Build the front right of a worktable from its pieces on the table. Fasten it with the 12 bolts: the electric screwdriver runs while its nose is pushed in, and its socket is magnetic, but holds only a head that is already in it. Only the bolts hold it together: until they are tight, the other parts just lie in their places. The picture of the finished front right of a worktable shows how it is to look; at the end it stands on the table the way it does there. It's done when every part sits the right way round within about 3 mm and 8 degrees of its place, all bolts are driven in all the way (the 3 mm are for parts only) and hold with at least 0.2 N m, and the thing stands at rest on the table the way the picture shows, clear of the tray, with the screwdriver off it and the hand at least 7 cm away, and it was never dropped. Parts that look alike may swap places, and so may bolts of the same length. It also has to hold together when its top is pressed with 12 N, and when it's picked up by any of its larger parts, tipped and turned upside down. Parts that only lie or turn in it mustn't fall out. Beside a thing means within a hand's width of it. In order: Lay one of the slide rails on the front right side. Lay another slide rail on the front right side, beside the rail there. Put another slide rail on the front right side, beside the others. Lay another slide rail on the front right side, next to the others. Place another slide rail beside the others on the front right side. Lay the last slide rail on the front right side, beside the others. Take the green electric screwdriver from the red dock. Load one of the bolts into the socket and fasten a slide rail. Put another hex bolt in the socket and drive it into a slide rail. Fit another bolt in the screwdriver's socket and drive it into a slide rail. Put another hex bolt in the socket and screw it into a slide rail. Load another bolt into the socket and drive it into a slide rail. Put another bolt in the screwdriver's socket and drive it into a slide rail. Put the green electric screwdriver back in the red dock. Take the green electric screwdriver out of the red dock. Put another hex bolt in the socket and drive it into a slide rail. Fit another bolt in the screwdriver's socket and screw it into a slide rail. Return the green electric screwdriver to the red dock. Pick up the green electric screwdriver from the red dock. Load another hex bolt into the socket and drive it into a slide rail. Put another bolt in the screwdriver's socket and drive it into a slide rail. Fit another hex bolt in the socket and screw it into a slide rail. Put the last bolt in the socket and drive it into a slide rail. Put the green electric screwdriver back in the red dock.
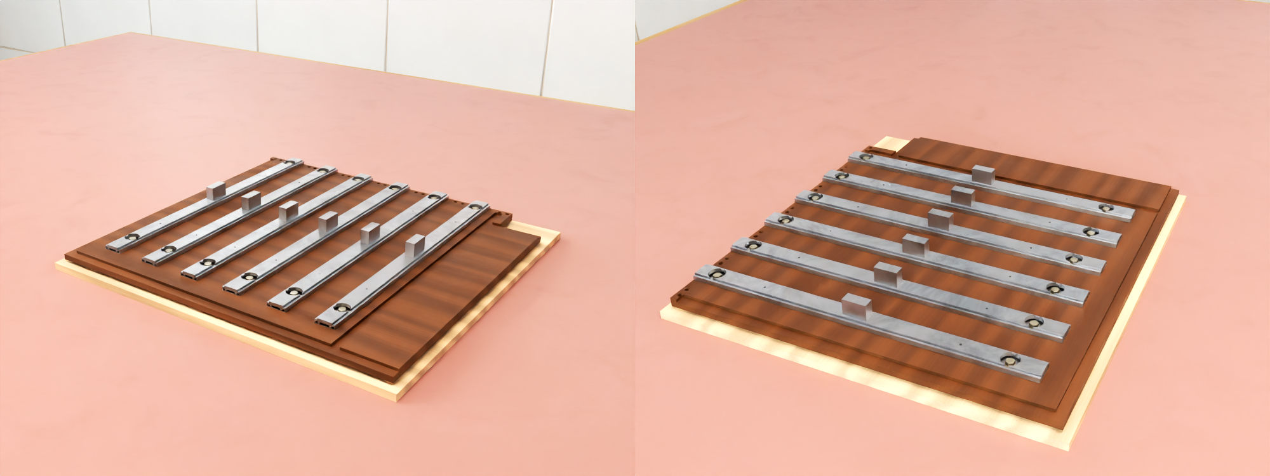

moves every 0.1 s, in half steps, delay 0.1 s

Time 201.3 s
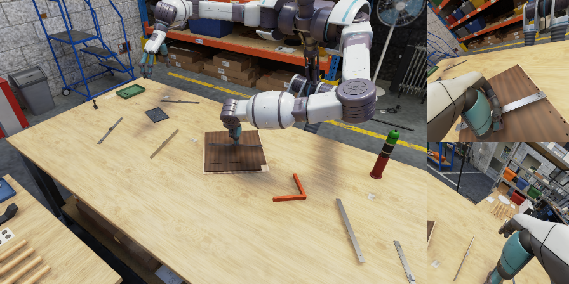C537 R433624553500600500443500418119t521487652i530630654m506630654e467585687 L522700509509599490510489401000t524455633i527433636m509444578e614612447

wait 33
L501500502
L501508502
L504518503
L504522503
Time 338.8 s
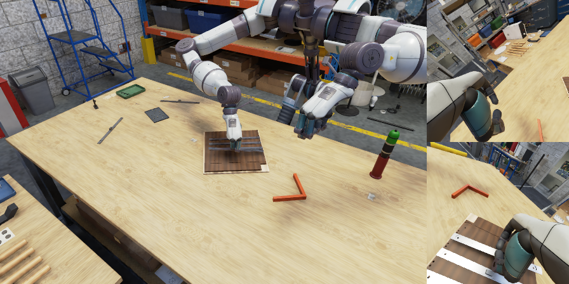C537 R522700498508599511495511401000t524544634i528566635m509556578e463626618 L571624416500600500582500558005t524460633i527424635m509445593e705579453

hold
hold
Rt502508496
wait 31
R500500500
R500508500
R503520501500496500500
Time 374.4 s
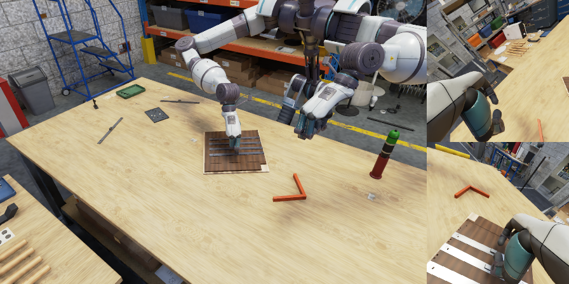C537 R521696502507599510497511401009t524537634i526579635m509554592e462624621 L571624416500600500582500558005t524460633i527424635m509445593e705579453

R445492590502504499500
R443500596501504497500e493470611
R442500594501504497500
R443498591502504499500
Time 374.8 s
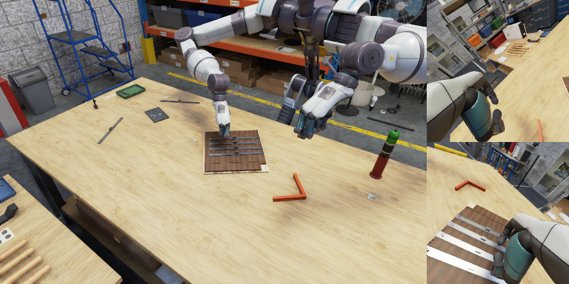C537 R509694521508599510494510401009t524537634i526579635m509554592e459618642 L571624416500600500582500558005t524460633i527424635m509445593e705579453

R446500587502504499500
R445504583500504500500e514464595
R446506585500504500500
R446504592502504499500
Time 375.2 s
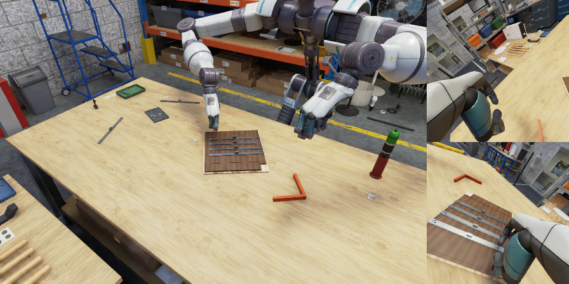C537 R497694540508599509491510401009t524537634i526579635m509554592e461611665 L571624416500600500582500558005t524460633i527424635m509445593e705579453

R445502595502504499500
R442500594502504499500
R444500593500504500500
R444500593500504500500
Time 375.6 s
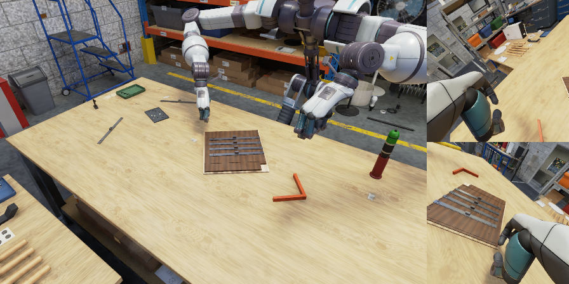C537 R485695560509599509488510401009t524537634i526579635m509554592e468603686 L571624416500600500582500558005t524460633i527424635m509445593e705579453

R446500592502504499500
R448500591502504499500
R448498591502504499500
R445496595500504500500
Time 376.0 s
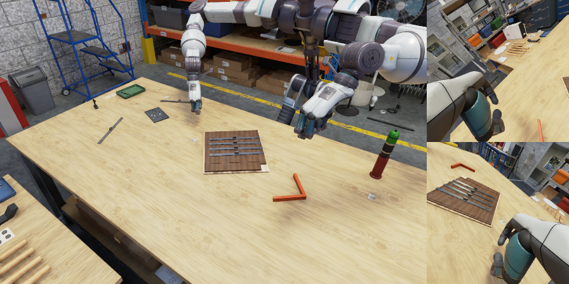C537 R474694580509599509485510402009t524537634i526579635m509554592e477594703 L571624416500600500582500558005t524460633i527424635m509445593e705579453

R445498595500504500500
R448500595502504499500
R446502592502504499500
R445502590500504500500e541476541
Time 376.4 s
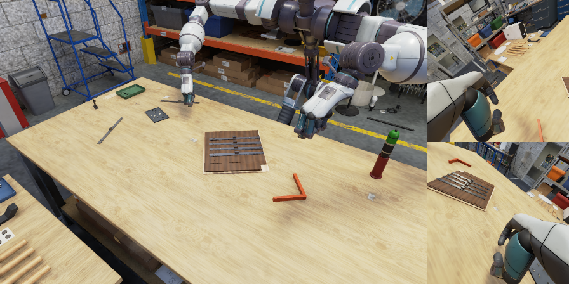C537 R462694600509599509482510402009t524537634i526579635m509554592e487585716 L571624416500600500582500558005t524460633i527424635m509445593e705579453

R445502590500504500500 Le500500500
R446500592502506499500e536482532
R446498592
R449506593502504499500
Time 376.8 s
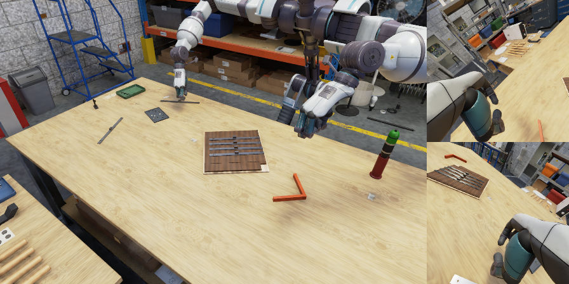C537 R450694620510599508479510403009t524537634i526579635m509554592e495580724 L571624416500600500582500558005t524460633i527424635m509445593e705579453

R451510580501504502500
R460522564
R474532540500502500500
R489536517
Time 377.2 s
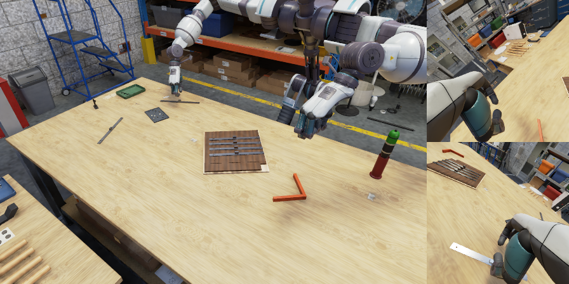C537 R441697636509599508477510403009t524537634i526579635m509554592e500578727 L571624416500600500582500558005t524460633i527424635m509445593e705579453

R500528504
hold
hold
R500500500
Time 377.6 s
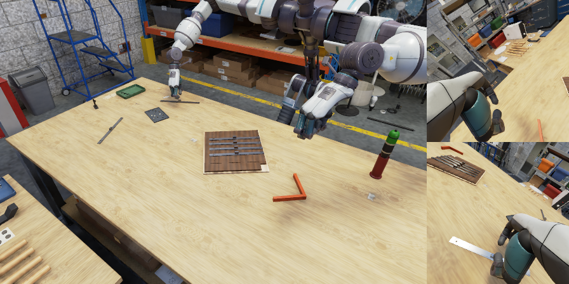C537 R440702637510599508476510403009t524537634i526579635m509554592e498579726 L571624416500600500582500558005t524460633i527424635m509445593e705579453

hold
hold
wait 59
R500502500
R503514501
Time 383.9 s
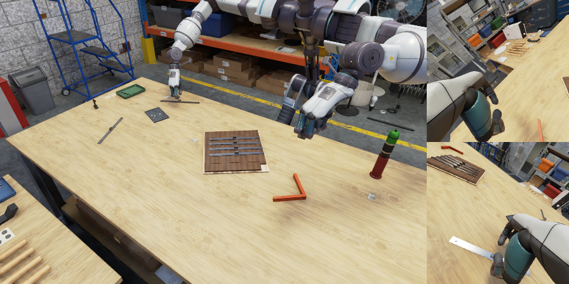C537 R440702637510599508476510403009t524537634i526579635m509554592e498579726 L571624416500600500582500558005t524460633i527424635m509445593e705579453

R503526501500498500500
R501532502
R498532501
R498526501
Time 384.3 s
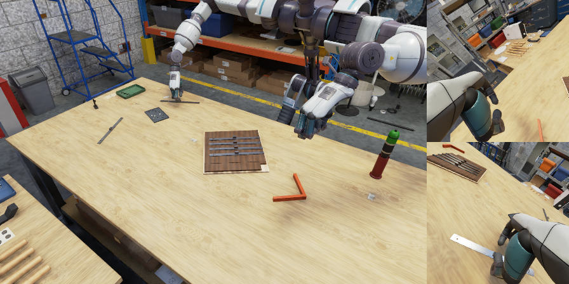C537 R441706637510599508477510403009t524537634i526579635m509554592e496581725 L571624416500600500582500558005t524460633i527424635m509445593e705579453

R498518501
R498510501
hold
hold
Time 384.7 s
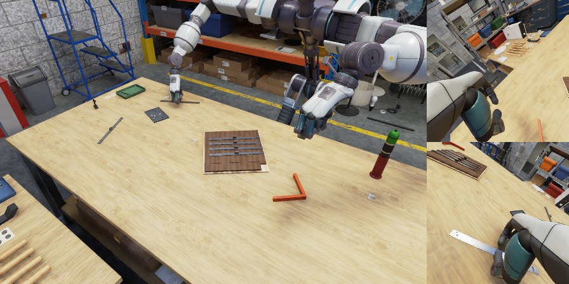C537 R440711637510599508477510403009t524537634i526579635m509554592e494582723 L571624416500600500582500558005t524460633i527424635m509445593e705579453

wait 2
Rt500502500
Rt500506500i500496500
Rt500506500i500495500
hold
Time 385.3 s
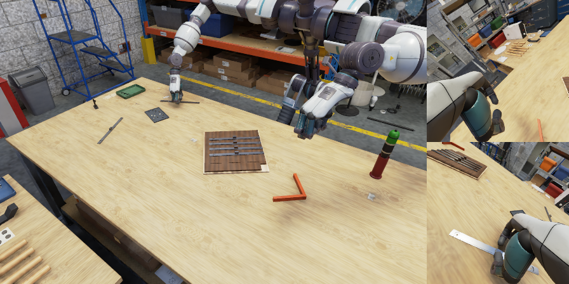C537 R440711637510599508477510403005t524540634i526577635m509554592e494582723 L571624416500600500582500558005t524460633i527424635m509445593e705579453

Rt500498500i501495500
Ri501495500
Ri501495500
Ri501495500
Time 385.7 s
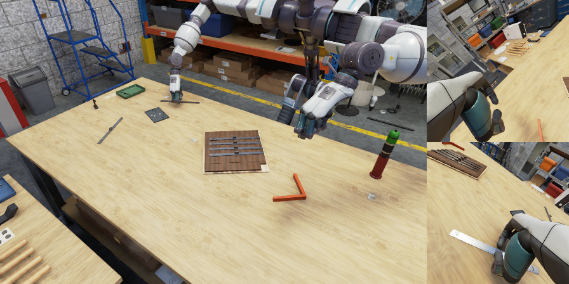C537 R440711637510599508477510403002t524540634i527571636m509554592e494582723 L571624416500600500582500558005t524460633i527424635m509445593e705579453

Ri500495500
Rt500503499i500499499
Rt500507498i500498498m500500498
Rt501509497i501496497m500499496
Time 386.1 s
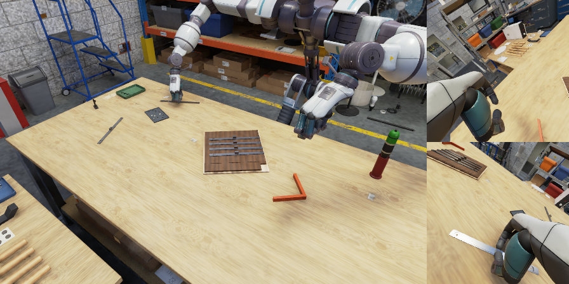C537 R440711637510599508477510403000t524541633i528567635m509554592e494582723 L571624416500600500582500558005t524460633i527424635m509445593e705579453

hold
Ri501495498m500500496
Rt501506498i501494497m500500496
Rm500500496
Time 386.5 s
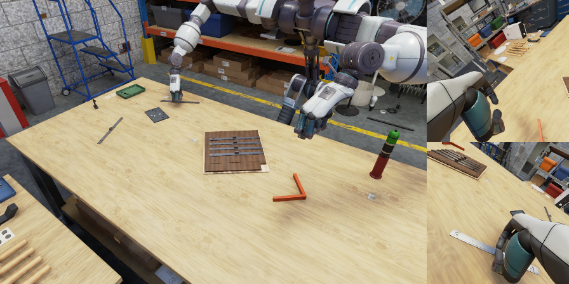C537 R440711637510599508477510403000t524544633i528567635m509554587e494582723 L571624416500600500582500558005t524460633i527424635m509445593e705579453

Rt500507498m500500496
Rm500500496
Rm500500496
Rm500501497
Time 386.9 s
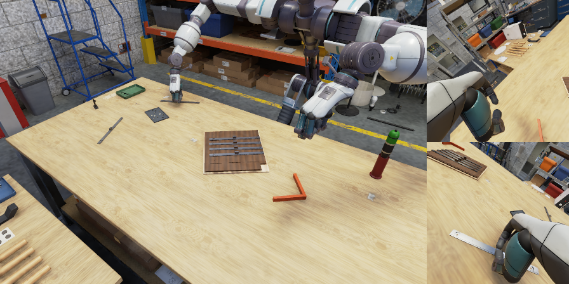C537 R440711637510599508477510403000t524544633i528567635m509554582e494582723 L571624416500600500582500558005t524460633i527424635m509445593e705579453

Rm500501498
Rm500502498
Ri501493496
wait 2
R500494500
